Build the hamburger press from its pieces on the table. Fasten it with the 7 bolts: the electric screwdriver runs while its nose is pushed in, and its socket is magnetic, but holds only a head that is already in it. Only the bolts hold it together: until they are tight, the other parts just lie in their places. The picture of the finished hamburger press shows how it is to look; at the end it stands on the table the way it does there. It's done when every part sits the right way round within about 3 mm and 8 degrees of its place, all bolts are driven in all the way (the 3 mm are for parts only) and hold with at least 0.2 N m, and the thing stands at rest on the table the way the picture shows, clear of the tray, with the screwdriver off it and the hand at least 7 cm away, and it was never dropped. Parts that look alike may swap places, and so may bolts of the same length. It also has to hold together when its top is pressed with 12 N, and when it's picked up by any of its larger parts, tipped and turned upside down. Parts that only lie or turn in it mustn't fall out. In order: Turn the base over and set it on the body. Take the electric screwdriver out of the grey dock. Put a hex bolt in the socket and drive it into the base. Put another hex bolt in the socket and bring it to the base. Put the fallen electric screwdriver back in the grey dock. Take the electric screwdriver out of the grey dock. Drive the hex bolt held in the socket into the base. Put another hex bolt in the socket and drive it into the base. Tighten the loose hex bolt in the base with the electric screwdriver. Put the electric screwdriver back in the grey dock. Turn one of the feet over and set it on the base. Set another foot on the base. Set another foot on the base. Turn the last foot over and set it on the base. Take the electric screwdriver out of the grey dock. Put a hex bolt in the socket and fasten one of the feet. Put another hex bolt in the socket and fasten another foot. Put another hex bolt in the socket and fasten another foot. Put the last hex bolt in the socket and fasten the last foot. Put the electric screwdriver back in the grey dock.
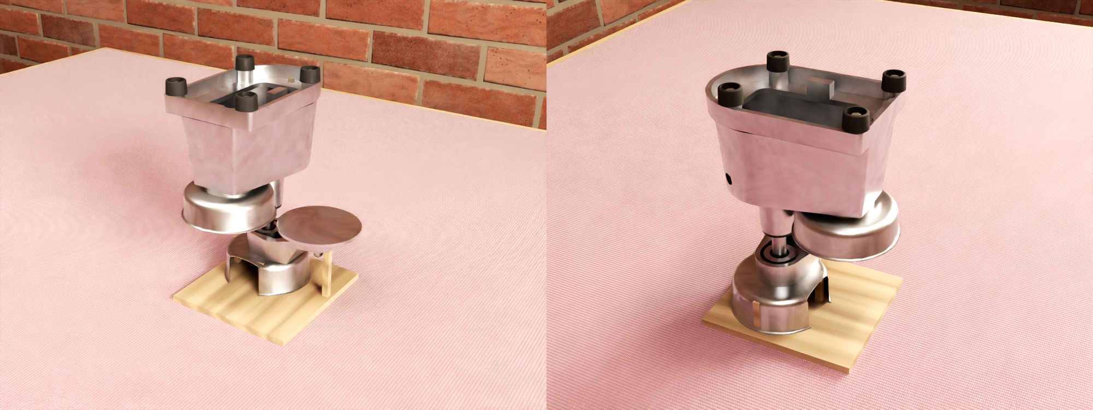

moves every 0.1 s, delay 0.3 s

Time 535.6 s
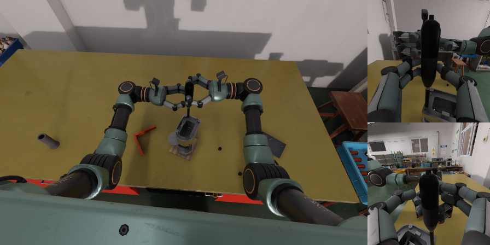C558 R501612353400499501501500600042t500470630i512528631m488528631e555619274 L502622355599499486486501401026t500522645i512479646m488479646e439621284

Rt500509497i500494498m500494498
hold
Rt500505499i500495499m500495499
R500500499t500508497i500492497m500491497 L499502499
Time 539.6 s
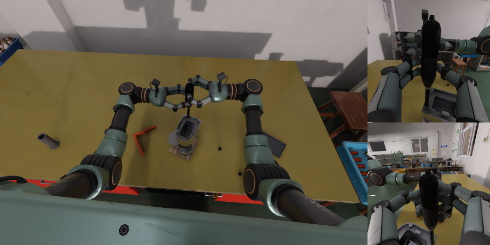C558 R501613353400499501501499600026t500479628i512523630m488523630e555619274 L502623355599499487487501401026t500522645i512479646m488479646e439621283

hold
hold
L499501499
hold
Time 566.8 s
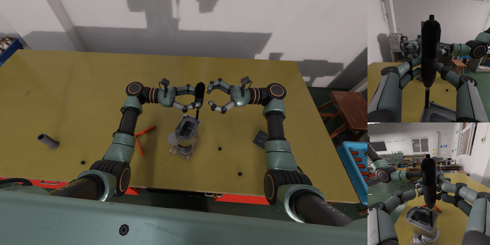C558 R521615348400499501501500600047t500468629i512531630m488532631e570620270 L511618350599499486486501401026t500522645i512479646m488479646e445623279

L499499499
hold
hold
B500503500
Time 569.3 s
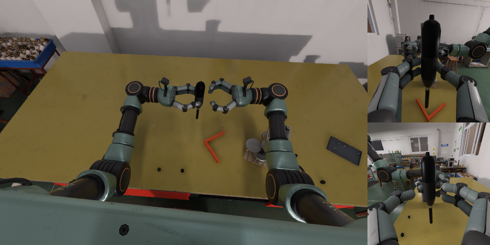C558 R522614348400499501501500600048t500467629i512531630m488532631e569620270 L512618350599498486486501401026t500522645i512479646m488479646e445623279

hold
hold
hold
hold
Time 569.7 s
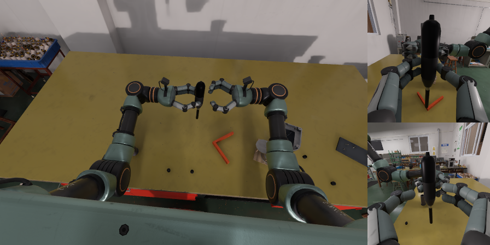C558 R523614348400499501501500600048t500467629i512531630m488532631e572620270 L512618350599498486486501401026t500522645i512479646m488479646e447623279

hold
hold
hold
hold
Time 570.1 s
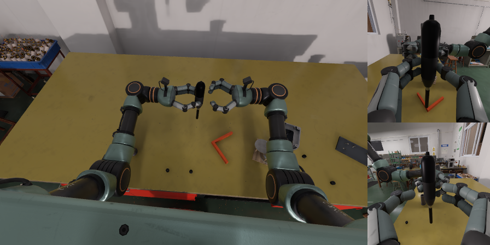C558 R522615348400499501501500600048t500467629i512531630m488532631e570620270 L511618350599499486486501401026t500522645i512479646m488479646e445623279

hold
hold
hold
hold
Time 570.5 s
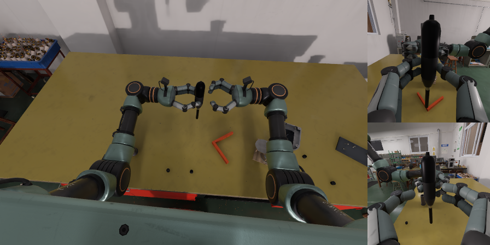C558 R522615348400499501501500600048t500467629i512531630m488532631e570620270 L511618350599499486486501401026t500522645i512479646m488479646e445623279

L496499498
L491500497500499500500
L481503494500497500500
L472505491500495500500
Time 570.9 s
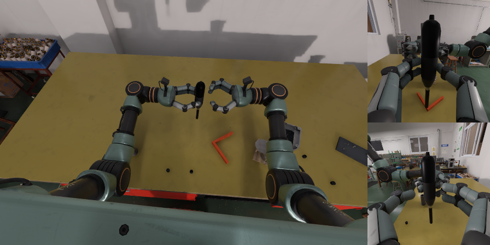C558 R522615348400499501501500600048t500467629i512531630m488532631e570620270 L511618350599498486486501401026t500522645i512479646m488479646e445623279

L462507489500494500500
L455509488500493500500
L452510488500492499500
L452511488500492499500
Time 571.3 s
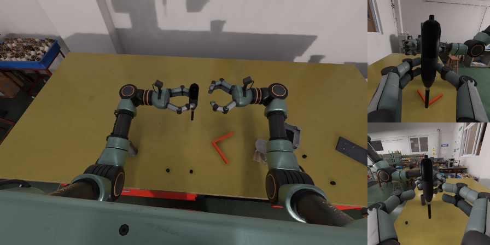C558 R522615348400499501501500600048t500467629i512531630m488532631e570620270 L502620348600499491491501400026t500522645i512479646m488479646e436626273

L452511487500492500500
L452509487501492500500
L451509487501492500500
L452509487500492499500
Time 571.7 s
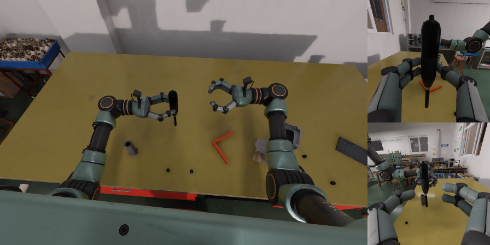C558 R522615348400499501501500600048t500467629i512531630m488532631e570620270 L483624344600498502502500400026t500522645i512479646m488479646e418626262

L450510487500492499500
L451509487500492500500
L451509487500492500500
L451509486500491500500
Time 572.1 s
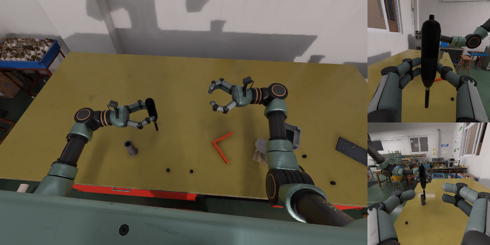C558 R522615349400499501501500600048t500467629i512531630m488532631e571620270 L462629340599498514514501401026t500522645i512479646m488479646e400621252

L454508487500492499500
L460507488500494499500
L469506491500495500500
L479504494500496500500
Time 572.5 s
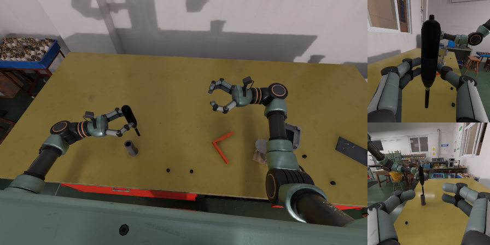C558 R522615349400499501501500600048t500467629i512531630m488532631e571620270 L442633335596499526526501404026t500522645i512479646m488479646e385610244

L490501496
L497499498
hold
hold
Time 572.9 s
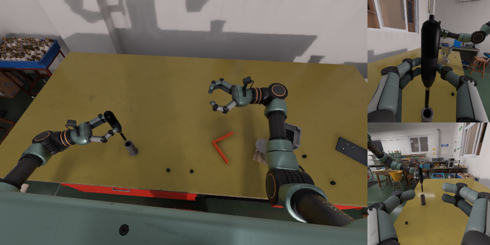C558 R522615349400499501501500600048t500467629i512531630m488532631e571620271 L429636333594498533533500406026t500522645i512479646m488479646e381606241

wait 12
Li500518494
hold
hold
hold
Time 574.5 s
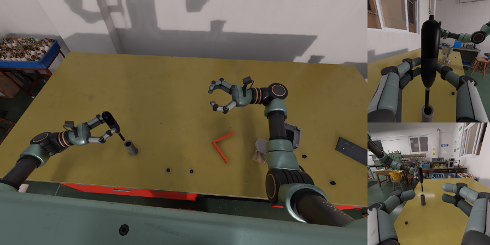C558 R522615349400499501501500600048t500467629i512531630m488532631e571620271 L429636333595498533533500405026t500522645i512479646m488479646e381606242

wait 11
L502499498
L503501498i500519493
L504504498
L506508498
L507512499
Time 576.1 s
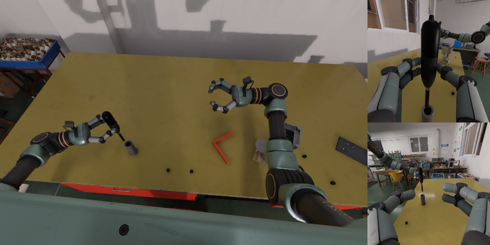C558 R522615349400499501501500600048t500467629i512531630m488532631e571620271 L429637332595498533533500405026t500522645i512479646m488479646e381606241

L506519499
L504526499
L503531499
L502533499
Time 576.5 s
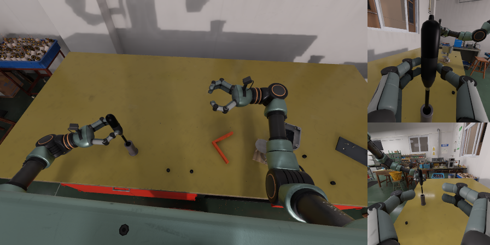C558 R522615349400499501501500600048t500467629i512531630m488532631e571620271 L431642332595498533533500405026t500522645i512479646m488479646e386611242

L502533498
L502531498
L501527499
L500521499
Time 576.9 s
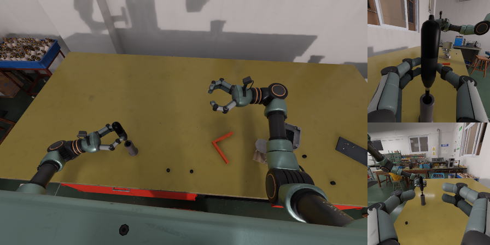C558 R522615349400499501501500600048t500467629i512531630m488532631e571620271 L432656332595498533533500405026t500522645i512479646m488479646e394618247

L500514499
L500508499
L501503499
L501502499
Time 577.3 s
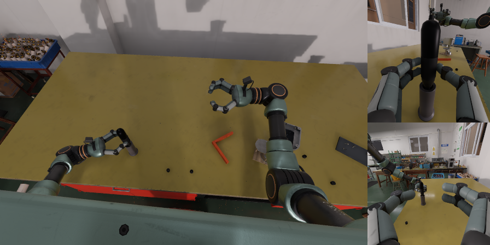C558 R522615349400499501501500600048t500467629i512531630m488532631e571620270 L432666332594498533533500405026t500522645i512479646m488479646e400620254

hold
hold
hold
hold
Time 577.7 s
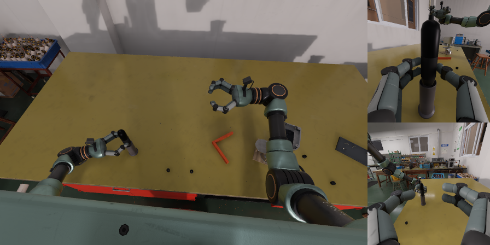C558 R522615349400499501501500600048t500467629i512531630m488532631e571620271 L432667332595498533533500405026t500522645i512479646m488479646e401621256

hold
Lt500486496i500511497m500511497
Lt500499500i500501500m500501500
Lt500501500i500499500m500499500
Lt500502500i500497500m500497500
Lt500503500i500496500m500497500
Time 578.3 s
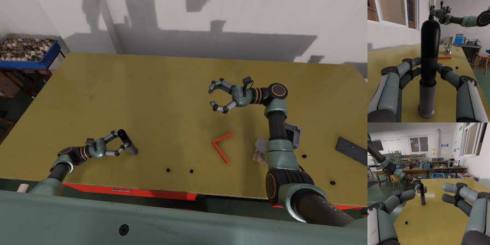C558 R522615349400499501501500600048t500467629i512531630m488532631e571620271 L432668332595498533533500405027t500523646i512478647m488479647e401621256

Lt500507500i500493500m500493500
Lt500515500i500486500m500486500
Lt500512500
hold
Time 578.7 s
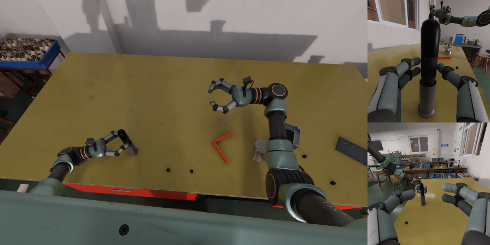C558 R522615349400499501501500600048t500467629i512531630m488532631e571620271 L432668332595498533533500405036t500527646i512474647m488475647e401621256

hold
hold
hold
hold
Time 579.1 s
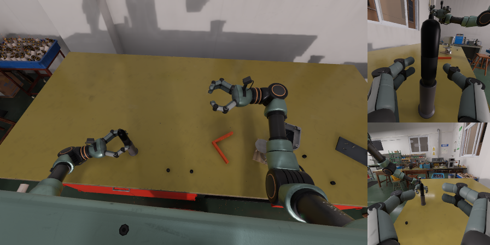C558 R522615349400499501501500600048t500467629i512531630m488532631e571620271 L432668332595498533533500405059t500539646i512462647m488463647e401621256

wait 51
Ri500501501
Rt500495506i500506506m500505506
Rt500484514i500519514m500518514
Rt500471517i500532516m500533516
Rt500465510i500535510m500535510
hold
Rt500485499m500511500
Ri500503500
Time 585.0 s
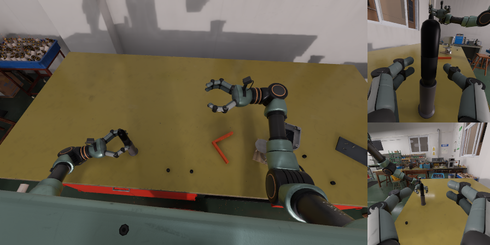C558 R522615349400499501501500600094t500446645i512557646m488556646e571620271 L432668332595498533533500405059t500539646i512462647m488463647e401621256

Ri500501500m500501500
hold
hold
hold
hold
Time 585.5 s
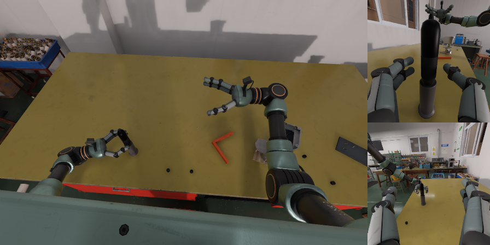C558 R522615349400499501501500600126t500424646i512574647m488574647e571620271 L432668332595498533533500405059t500539646i512462647m488463647e401621256

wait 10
Rt500501500i500499500 L500499499t500503500i500497500m500497500
R501496499m500499500 L497499498t500504500i500496500m500496500
R501494499t500504500i500497500m500497500 L494499496t500503500i500497500m500497500
R503492498t500505500i500496500m500495500 L487498493t500509500i500491500m500491500
R504491497500501499500t500507500i500493500m500493500 L480497491t500503500i500497500m500497500
R506492496499501498500t500511500i500489500m500489500 L475496490t500510500i500490500m500490500
R507495496499501498500t500510499i500489499m500489499 L473495490t500508500i500492500m500492500
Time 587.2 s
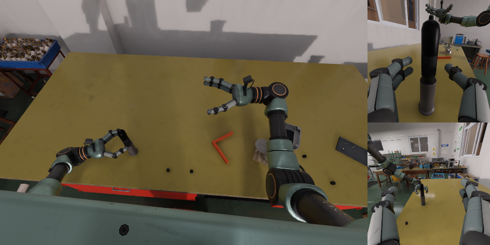C558 R523613349400499501501500600125t500428646i512571647m488571647e571620271 L429668331595498533533500405068t500543646i512458647m488458647e400620256

R509497495499501498500t500508499i500490499m500490499 L478495491
R509498495499501498500t500506499i500489499m500490499 L485495493
R509499495499501498500t500505500i500488500m500488500 L493496495
R510499494499501498500t500506500i500487500m500487500
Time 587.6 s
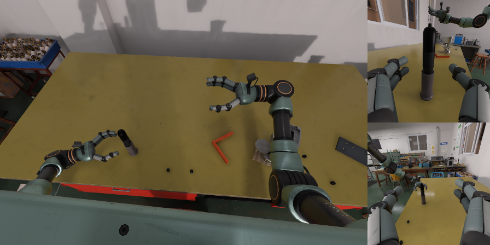C558 R525611348400502502502501600101t500440645i512558647m488558647e573620269 L418666328594498533533500405087t500553646i512448647m488449647e396617257

R514500493498502497500t500507500i500487500m500487500
R519501491497503495500t500508500i500488500m500488500
R527503488496504493500t500509500i500488500m500488500
R535504484496504491500t500509500i500488500m500488500 L501499499
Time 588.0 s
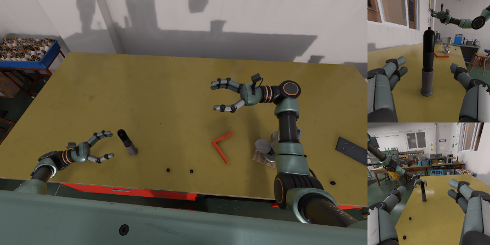C558 R529611346400506504504503600080t500447645i512544646m488544646e577621267 L416666327594498533533500405089t500554646i512447647m488448647e395616257

R542505481495505490500t500509500i500488500m500488500
R545506480494506489500t500509500i500488500m500488500
R546509480493507488500t500512500i500490500m500490500
R546510480494506488500t500512500i500495500m500495500
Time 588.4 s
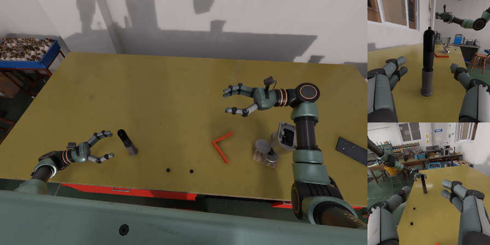C558 R543613340402519510511508599056t500457645i512530646m488530646e590620259 L416666327595498533533500405089t500554646i512447647m488448647e395616257

R545511480494506488500t500512500i500497500m500496500
R543511480494506489500t500512500i500498500m500498500
R543512479494506489500t500504499i500495499m500495499
R544513478494506488500t500511496i500489497m500489497
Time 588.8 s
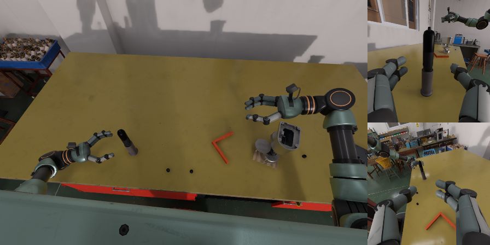C558 R561618332408537516523515596034t500470645i512521646m488521646e608613247 L416666327595498533533500405089t500554646i512447647m488448647e395617257

R544514478494506488500t500516493i500485495m500485495
R543515480494506488500t500513496i500490497m500490497
R543517481494506488500t500496503i500508502m500508502
R542518481494506489500i500512504m500512504
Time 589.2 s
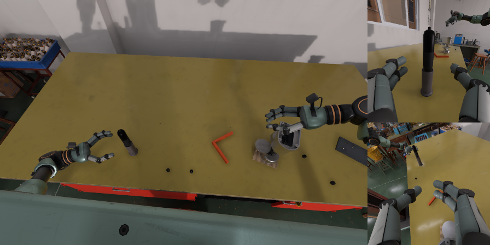C558 R579624324417553520534519592012t500483642i512512644m488512644e622600234 L416666327595498533533500405089t500554646i512447647m488448647e395617258

R542519481493506488500
R542520482493506488500
R541521482494506488500
R540522481495506489500
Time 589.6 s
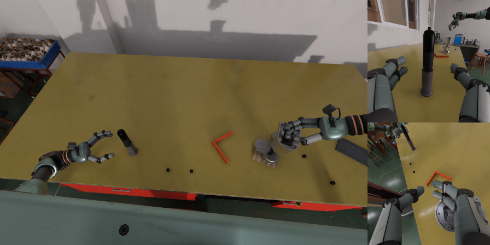C558 R597632317429567521545520587021t500480645i512518646m488518646e632584226 L416666327595498533533500405089t500554646i512447647m488448647e395617258

R541523480494506489500
R540523482494506489500
R541523482494506488500
R539523482495506489500
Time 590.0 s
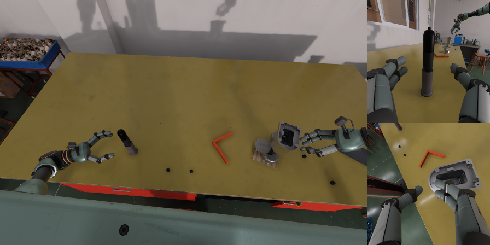C558 R614642310442579521556520581024t500479645i512520646m488520647e636570224 L416666327595498533533500405089t500554646i512447647m488448647e395617258

R539524482494506489500
R538525483494505489500
R537526483494506489500
R537526484495506489500
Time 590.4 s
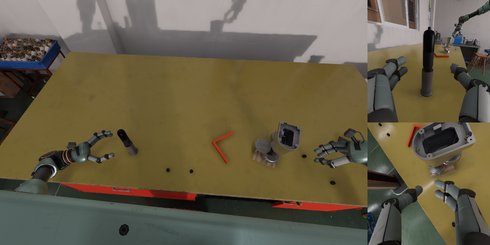C558 R631653302457588518565517574024t500479645i512520647m488520647e637566223 L416666327595498533533500405089t500554646i512447647m488448647e395617258

R537527484495506489500
R538528485494505489500
R537528484494505489500
R536528484495505489500
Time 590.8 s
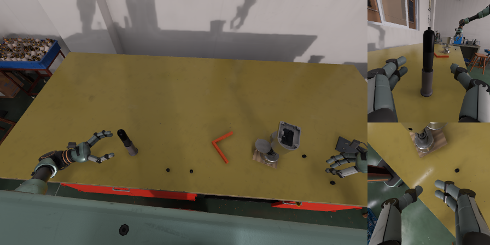C558 R647664296472595514573512567024t500479645i512520647m488520647e634577222 L416666327595498533533500405089t500554646i512447647m488448647e394617258

R536529484495505489500
R536530485495505489500
R532529487495505490500
R527525489496504491500
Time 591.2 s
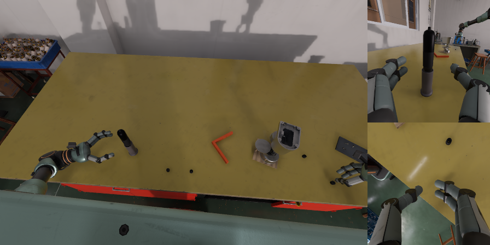C558 R663677289486599507579506561024t500479645i512520647m488520647e629589225 L416666327595498533533500405089t500554646i512447647m488448647e394617258

R520518493497503493500
R513512495
R506506497499501497500
R502501498
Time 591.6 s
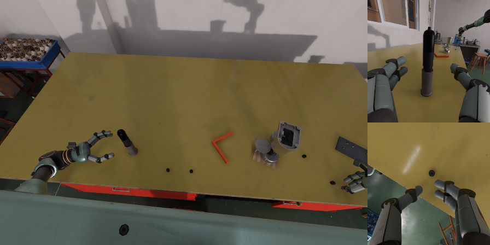C558 R675687284498600502583501556024t500479645i512520647m488520647e624597233 L416666327595498533533500405089t500554646i512447647m488448647e394617258

hold
hold
hold
hold
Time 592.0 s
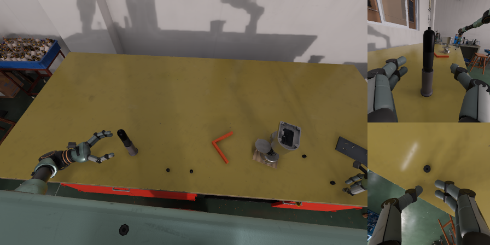C558 R677689284500600501584499555024t500479645i512520647m488520647e623598235 L416666327595498533533500405089t500554646i512447647m488448647e394617258

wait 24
R499500501
R497502503
R493505507
R489508512
R487511515501500500500
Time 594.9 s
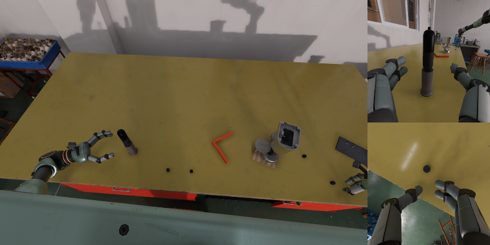C558 R677690284500600501584499555024t500479645i512520647m488520647e623599236 L416666327595498533533500405089t500554646i512447647m488448647e394617258

R488513514
R491512511
R495511506
R498509502
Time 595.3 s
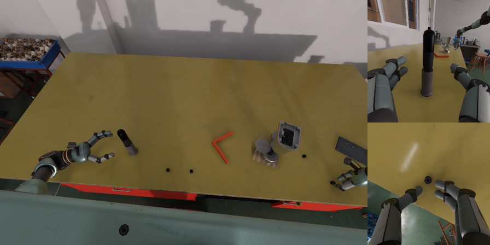C558 R672694290500600501584499555024t500479645i512520647m488520647e620602240 L416666327595498533533500405089t500554646i512447647m488448647e395617258

R499506499
R500503499
hold
hold
